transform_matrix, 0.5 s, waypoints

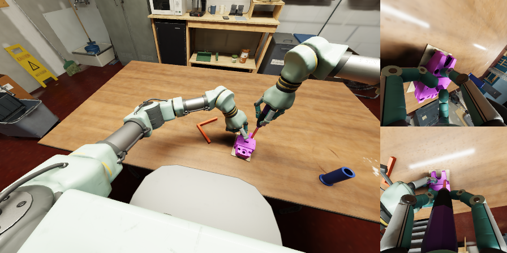R 505 -200 177, 1 2 -100, -70 -72 -2, 25, tips 0 -21 146, 18 11 146, -17 11 146. L 511 -163 59, 0 -61 -79, 76 -52 40, 9, tips 0 0 147, 17 -9 108, -16 -9 108. Base. Camera 100 15 559, 61 14 -78, 22 -98 0
right matrix: 0.717 -0.697 0.011 0.505 -0.697 -0.716 0.016 -0.200 -0.003 -0.019 -1.000 0.177; gripper: 0.025; thumb: 0.000 -0.021 0.146; index: 0.018 0.011 0.146; middle: -0.017 0.011 0.146
left matrix: 0.651 0.759 0.000 0.511 0.602 -0.516 -0.609 -0.163 -0.462 0.397 -0.793 0.059; gripper: 0.009; thumb: 0.000 0.000 0.147; index: 0.017 -0.009 0.108; middle: -0.016 -0.009 0.108
base: 0.000 0.000 0.000

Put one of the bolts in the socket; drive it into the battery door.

right matrix: 0.717 -0.697 0.011 0.506 -0.697 -0.717 0.016 -0.199 -0.003 -0.020 -1.000 0.180; gripper: 0.008; thumb: 0.000 -0.014 0.144; index: 0.010 0.006 0.143; middle: -0.010 0.006 0.143
left matrix: 0.648 0.761 -0.003 0.510 0.605 -0.518 -0.605 -0.163 -0.462 0.390 -0.796 0.053; gripper: 0.010; thumb: 0.000 -0.002 0.147; index: 0.017 -0.010 0.108
